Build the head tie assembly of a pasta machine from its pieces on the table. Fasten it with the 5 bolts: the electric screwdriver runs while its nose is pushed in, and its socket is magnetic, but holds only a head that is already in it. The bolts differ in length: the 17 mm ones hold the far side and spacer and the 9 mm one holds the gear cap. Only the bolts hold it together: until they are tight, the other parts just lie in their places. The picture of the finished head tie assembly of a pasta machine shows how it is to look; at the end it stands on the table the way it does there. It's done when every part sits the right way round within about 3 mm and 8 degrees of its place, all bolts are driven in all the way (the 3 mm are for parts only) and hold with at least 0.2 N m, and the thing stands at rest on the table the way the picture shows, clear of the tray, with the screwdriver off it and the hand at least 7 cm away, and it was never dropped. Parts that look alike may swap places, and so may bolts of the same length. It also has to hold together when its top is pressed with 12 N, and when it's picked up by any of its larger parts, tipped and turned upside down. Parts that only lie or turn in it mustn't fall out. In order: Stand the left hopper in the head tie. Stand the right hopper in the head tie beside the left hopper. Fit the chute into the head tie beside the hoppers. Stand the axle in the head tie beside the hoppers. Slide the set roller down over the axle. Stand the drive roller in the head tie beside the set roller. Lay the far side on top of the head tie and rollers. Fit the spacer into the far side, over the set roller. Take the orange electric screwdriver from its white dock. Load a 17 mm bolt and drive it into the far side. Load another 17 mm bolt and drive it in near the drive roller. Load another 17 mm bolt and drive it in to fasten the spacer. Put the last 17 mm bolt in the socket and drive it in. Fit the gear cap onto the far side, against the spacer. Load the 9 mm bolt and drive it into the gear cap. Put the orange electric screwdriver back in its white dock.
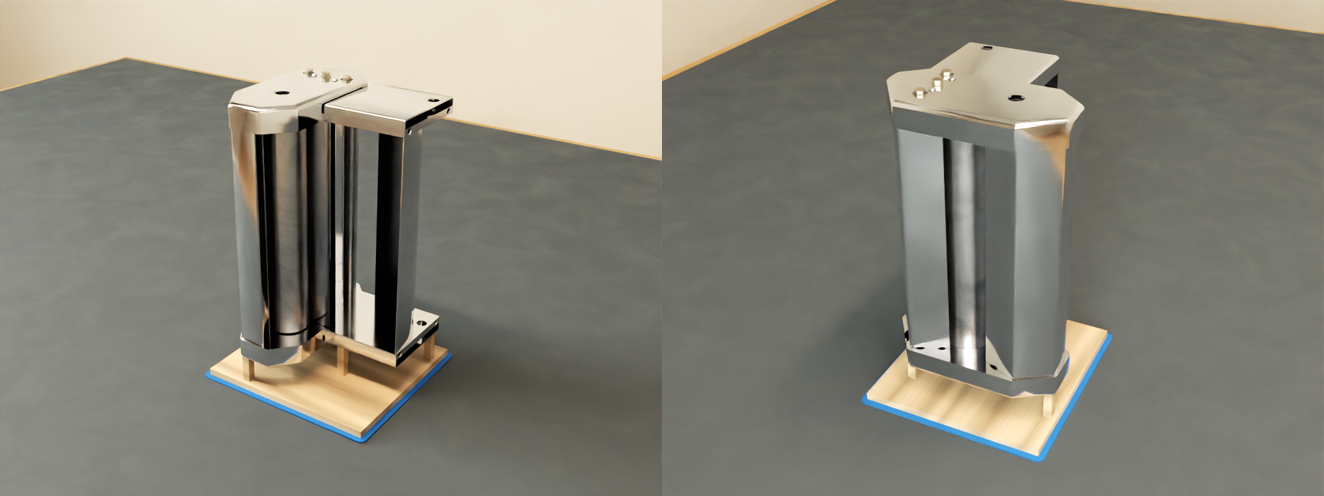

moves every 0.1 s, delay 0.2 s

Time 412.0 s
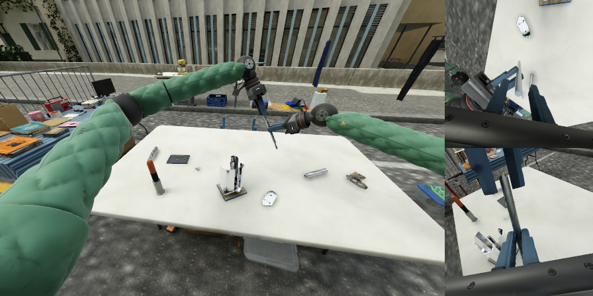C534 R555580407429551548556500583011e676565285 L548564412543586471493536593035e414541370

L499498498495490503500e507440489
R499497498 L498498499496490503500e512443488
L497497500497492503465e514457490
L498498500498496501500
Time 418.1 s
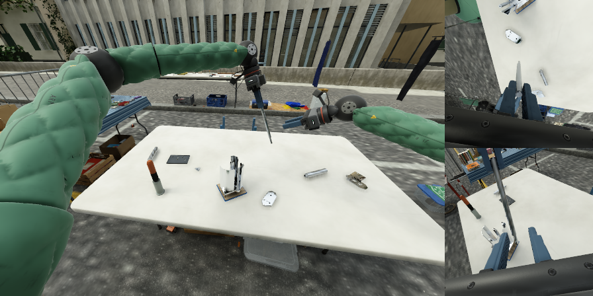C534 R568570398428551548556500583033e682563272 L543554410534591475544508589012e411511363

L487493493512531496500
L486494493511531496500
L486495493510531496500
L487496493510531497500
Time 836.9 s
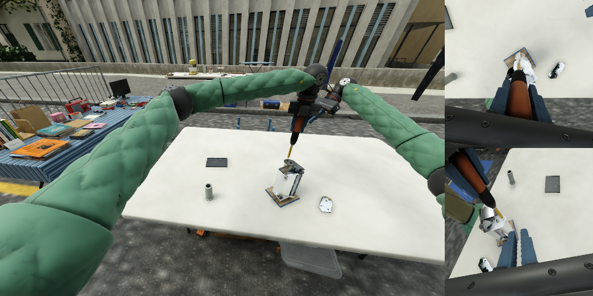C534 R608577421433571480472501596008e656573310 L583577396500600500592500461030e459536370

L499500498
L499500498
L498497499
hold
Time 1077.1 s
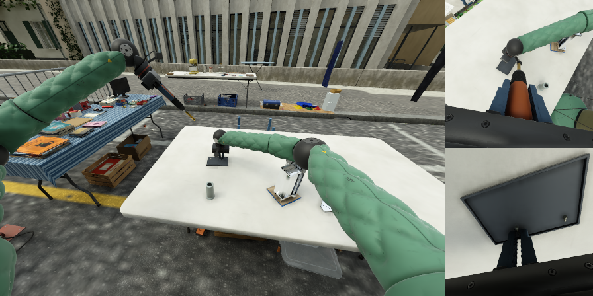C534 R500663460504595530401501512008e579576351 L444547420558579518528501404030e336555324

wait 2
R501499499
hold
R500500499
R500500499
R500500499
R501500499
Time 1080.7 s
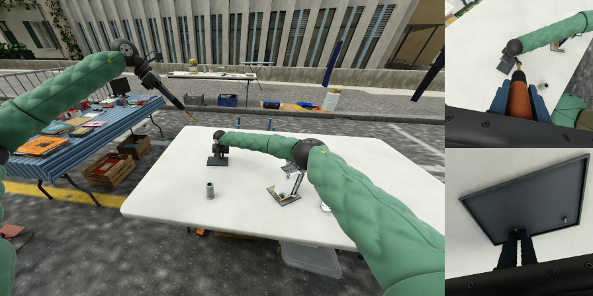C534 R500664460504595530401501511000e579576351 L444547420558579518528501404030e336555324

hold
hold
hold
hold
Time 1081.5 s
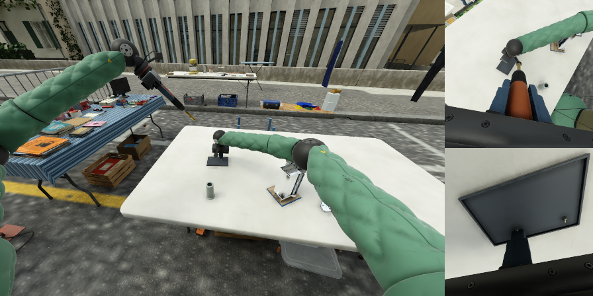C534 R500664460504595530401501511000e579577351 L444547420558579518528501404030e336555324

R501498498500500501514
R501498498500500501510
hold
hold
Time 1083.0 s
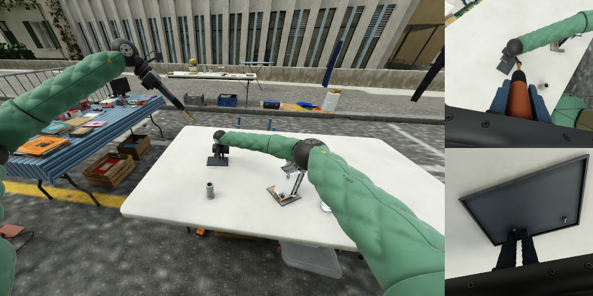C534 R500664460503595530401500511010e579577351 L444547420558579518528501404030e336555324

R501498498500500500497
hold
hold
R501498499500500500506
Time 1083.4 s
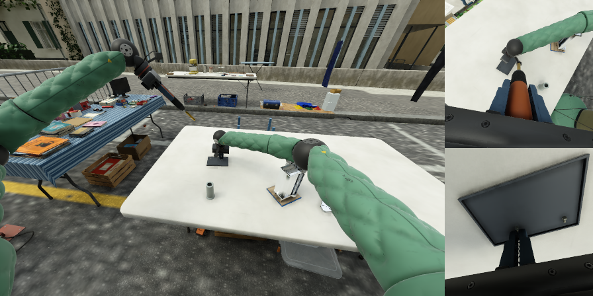C534 R500664460504595530401500511004e579577351 L444547420558579518528501404030e336555324

R501498499500500500506
hold
hold
hold
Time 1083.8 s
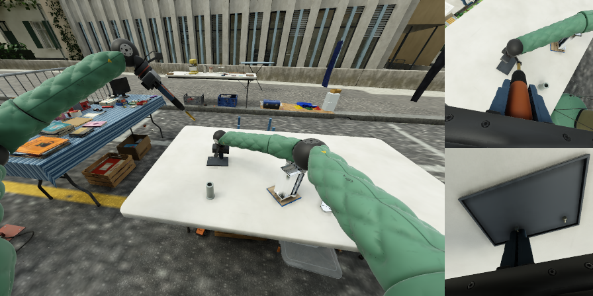C534 R500664460504595530401500511002e579577351 L444547420558579518528501404030e336555324

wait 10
R501498499500500500490
hold
hold
hold
hold
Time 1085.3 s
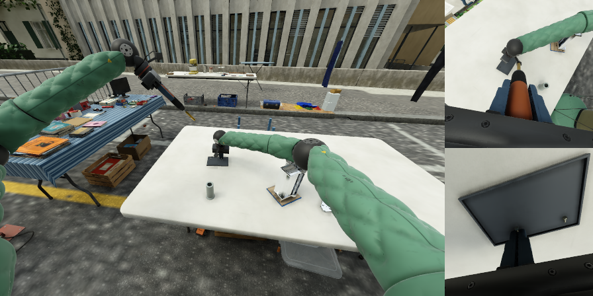C534 R500664460504595530401500511002e579577351 L444547420558579518528501404030e336555324

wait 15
R500492498
R500479498
R502469498500501501500
R505465498499502502500
R509467495498504503500
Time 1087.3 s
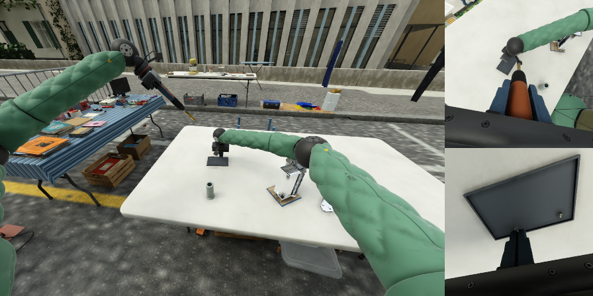C534 R500658460504595530401500512002e580574351 L444547420558579518528501404030e336555324

R515468493497507505500
R521470490496510507500 L506498498
R529468488494513510500 L517497498
R533466485492516512500 L531497499
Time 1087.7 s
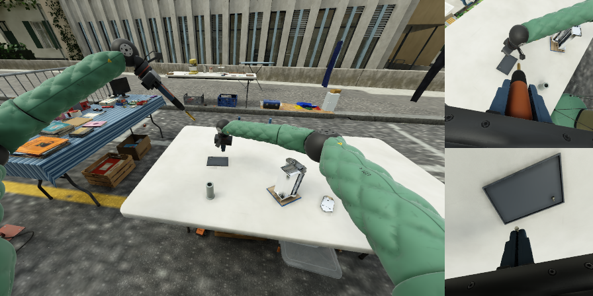C534 R505645458500596527402495520002e588567351 L445547420558579518528501404030e337555324

R536469482491517511500 L542497499
R537470481491517511500 L547497499
R536469481490518511500 L550497498
R534469481489517511500 L550497498e529499528
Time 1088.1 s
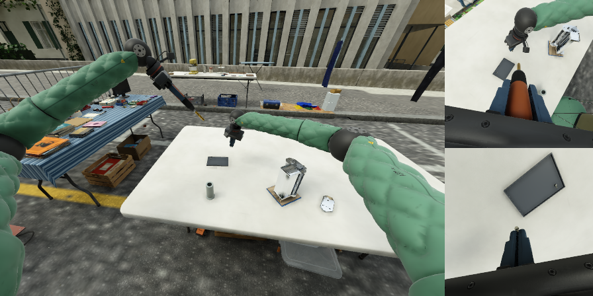C534 R518631451490598518412483544002e605564346 L459547420558579518528501404030e342555331

R534467480488517510500 L550499497
R534465481488518509500 L551498497
R534465482488517509500 L553497498
R535465482487517509500 L555496499
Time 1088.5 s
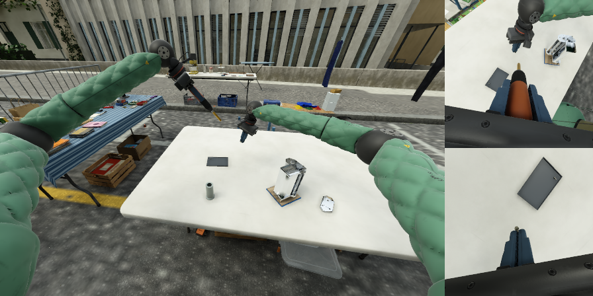C534 R533618443477597507430479569002e621562339 L480548419558579518528501404030e353554341

R536465481486517508500 L554499499e540497527
R533466482487516507500 L553500499
R529470485488514506500 L551499498
R524476488490511505500 L548500498
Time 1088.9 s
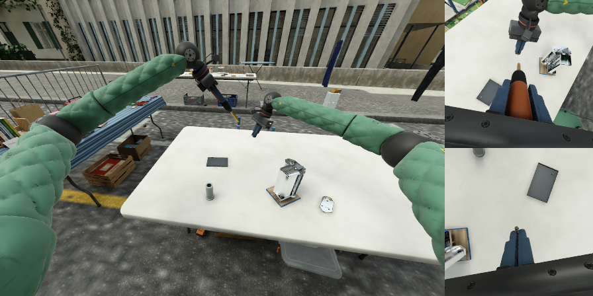C534 R547605435465594496453486587002e634560331 L503550419558579518528501404030e367555352

R517481492493507503500 L539497501
R511486494494505502500 L532499501
R507490495496504501500 L524503501
R505491496497503501500 L519507501
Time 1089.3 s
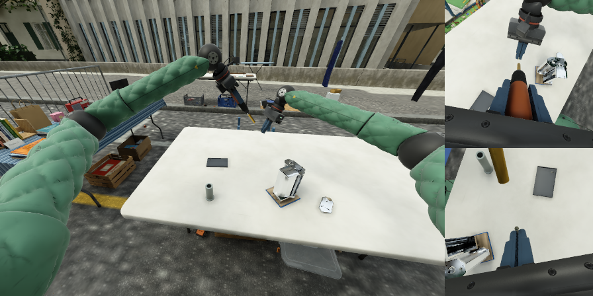C534 R556596431458590489467496594002e641558326 L523551420558579518528501404030e382553361

R504492496498502501500 L513508501
R503494497499502500500 L508507501
L505506501
L504505500
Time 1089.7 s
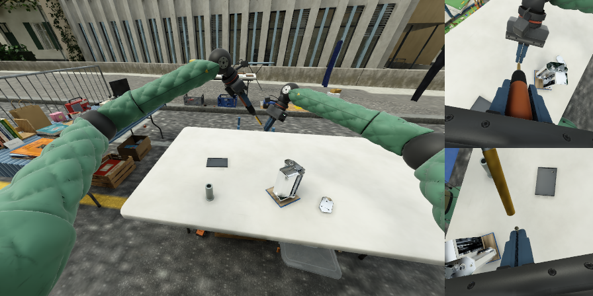C534 R559593429456589487472500596002e643557324 L531555421558579518528501404030e390554363

L502504499
L501502499
hold
hold
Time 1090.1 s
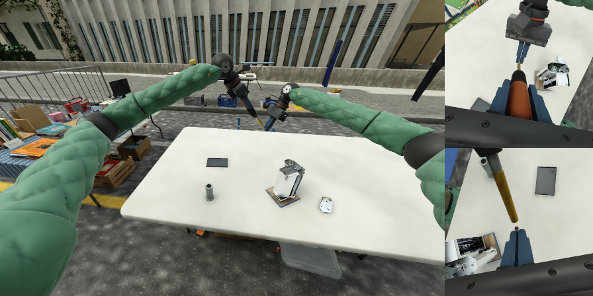C534 R559593429456589487472500596002e643556324 L533558421558579518528501404030e391556364

hold
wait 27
R497495499
R494491500
R494490499
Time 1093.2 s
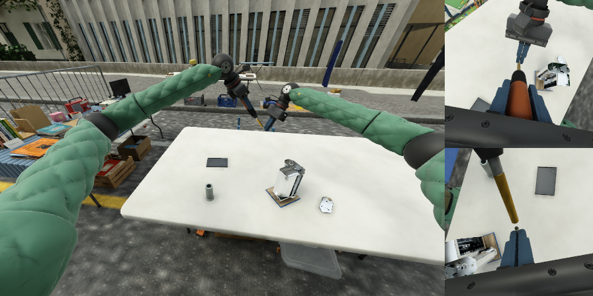C534 R559593429456589487472500596002e643556324 L533558421558579518528501404030e391556364

R495492498
R497494497
R498495497
R497495498
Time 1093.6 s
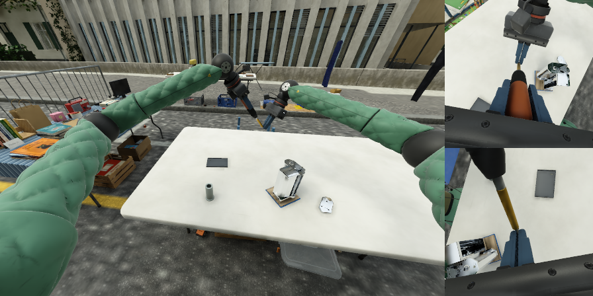C534 R557590429457589487472500596002e642555325 L533558421558579518528501404030e391556364

R497495498
hold
R499495498
R499495499
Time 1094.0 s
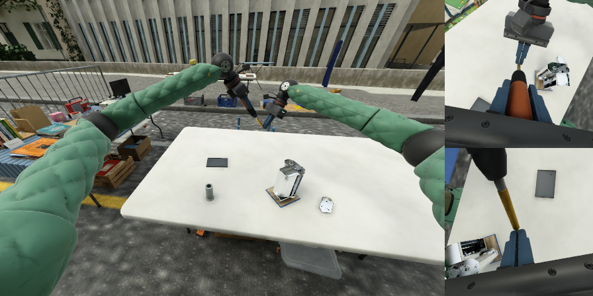C534 R556589429457589488472500596002e642555325 L532557421558579518528501404030e391555364

R498495500
R497495499
R497494499
R497494498
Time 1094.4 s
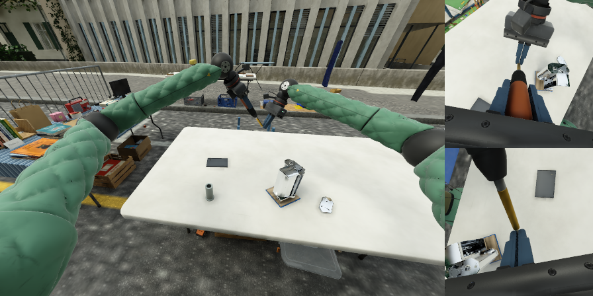C534 R556589429457589487472500596002e642555325 L532557421559579518529501404030e391556364

R497494498
R498495498500500501500
R498496499
hold
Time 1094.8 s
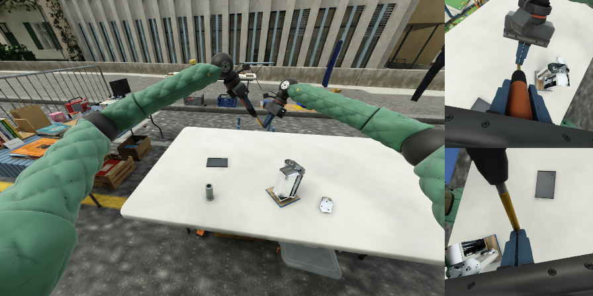C534 R556588429457589487472500596002e642554325 L532557421559579518528501404030e391556364

R499497499
R500497499
R500497499
hold
hold
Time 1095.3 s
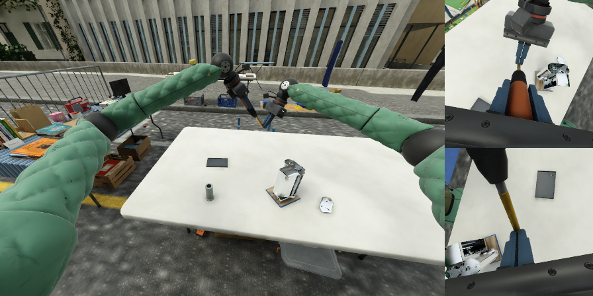C534 R556589429457589487472500596002e642554325 L533557421559579518528501404030e391556364

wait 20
R499497499
R499499499500500501515
R499499499500500501508
hold
hold
hold
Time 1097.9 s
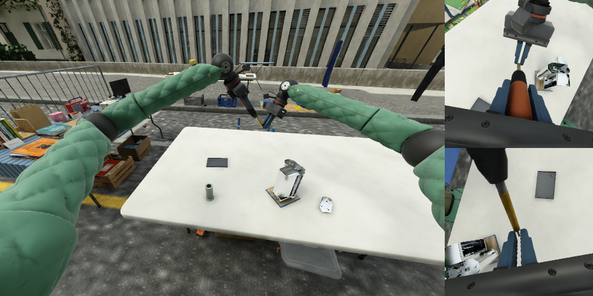C534 R556589429456589487472500596017e642555325 L533558421558579518528501404030e391556364

hold
hold
hold
R500498499
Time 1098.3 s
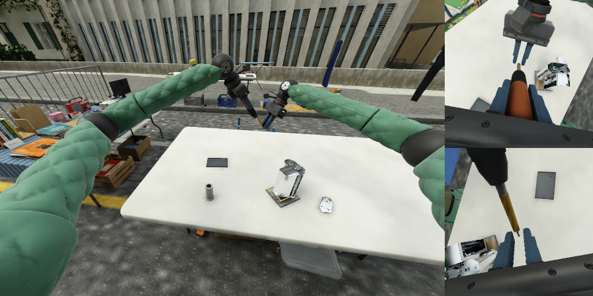C534 R556589429456589487472500596013e642555325 L533558421558579518528501404030e391556364

R503494500
R507488501
R509484501
R510485500
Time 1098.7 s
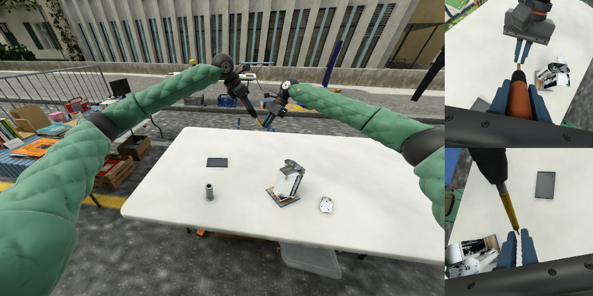C534 R557588429456589487472500596010e642555325 L533558421558579518528501404030e391556364

R507490499
hold
hold
hold
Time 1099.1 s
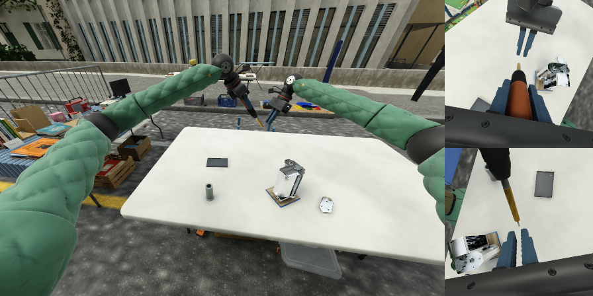C534 R561583430456589487472500596010e643552325 L533558421558579518528501404030e391556364

hold
hold
hold
hold
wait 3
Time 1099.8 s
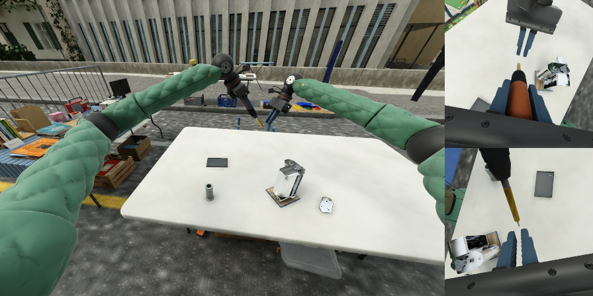C534 R561583430456589487472500596010e643552325 L533558421558579518528501404030e391556364

hold
hold
hold
hold
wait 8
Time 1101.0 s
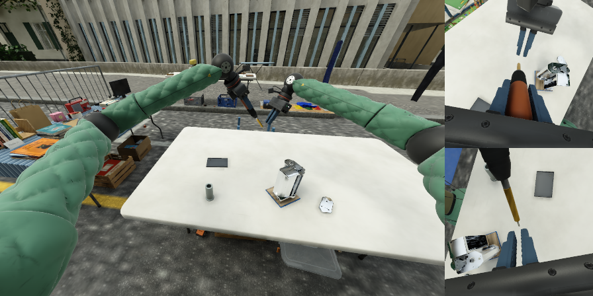C534 R561583430456589487472500596010e643552325 L533558421558579518528501404030e391556364

hold
hold
hold
hold
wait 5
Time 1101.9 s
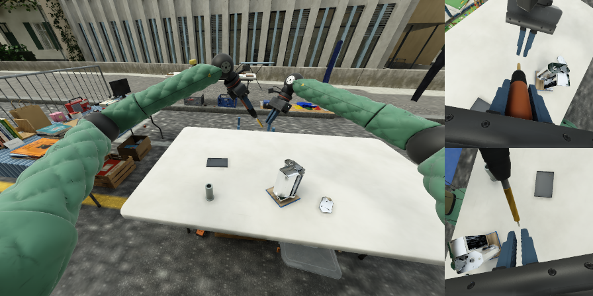C534 R561583430456589487472500596010e643552325 L533558421558579518528501404030e391556364

hold
hold
hold
hold
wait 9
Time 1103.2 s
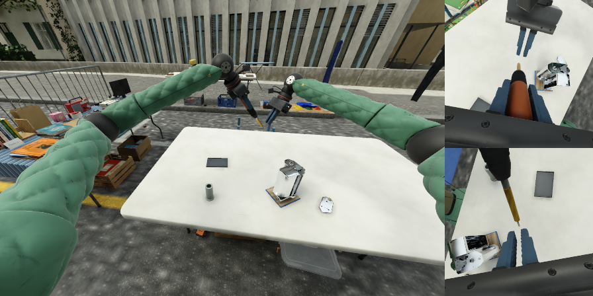C534 R561583430456589487472500596010e643552325 L533558421558579518528501404030e391556364

hold
hold
hold
hold
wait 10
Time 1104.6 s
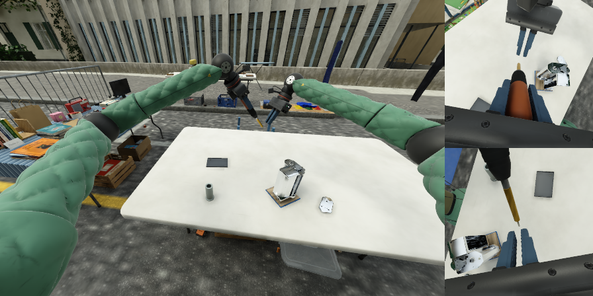C534 R561583430456589487472500596010e643552325 L533558421558579518528501404030e391556364

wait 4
R503491500 L498492495499499500500
R509479501 L496485490498497501500
R518474499 L504486484494493503500
R527475497 L520493478490488505500
R536484493 L535500473487485507500
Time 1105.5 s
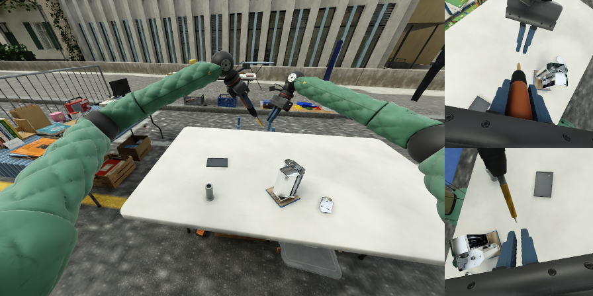C534 R563579430456589487472500596010e643551324 L532555420557580518530499405030e391554364

R541493489e511499491 L540504470486482508500
R538498489 L540505470487481509500
R528499491 L538504470487480509500
R514500495 L536502471488480509500
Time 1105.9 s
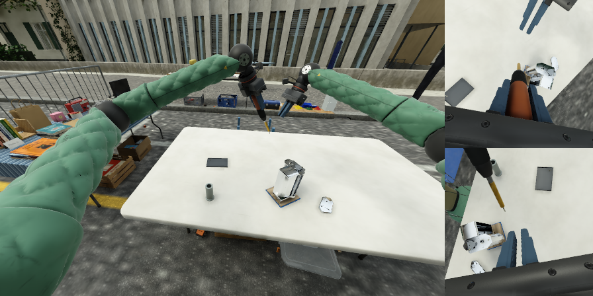C534 R578572428456589487472500596010e649548319 L545555409545588514552487415030e405546368

R503499498 L536503472490479509500
R498498499 L537504470491479509500
L538505467491478510500
L538503467492478511500
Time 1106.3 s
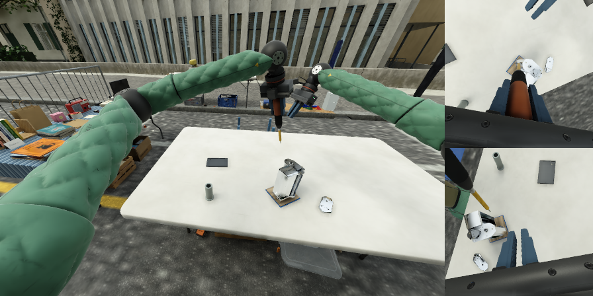C534 R585573426456589487472500596010e652548315 L562558397528596508577483439030e425538371

L535502470493479511500
L530503475495482509500
L524507480497485507500
R497498499 L514509487498490504500
